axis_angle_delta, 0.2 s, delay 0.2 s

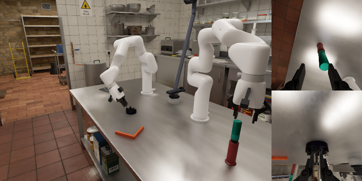R 453 -65 69, -37 48 -79, -80 -60 1, 13. L 303 737 254, 0 0 -100, 34 -94 0, 56. Camera 1022 1076 584, -48 -82 -31, -86 51 -2

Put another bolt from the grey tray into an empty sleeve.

right position: 0.0 0.0 -0.2; rotation: -0.87 -0.07 -0.48 0.1; gripper: 0.0
left position: 0.0 0.0 0.0
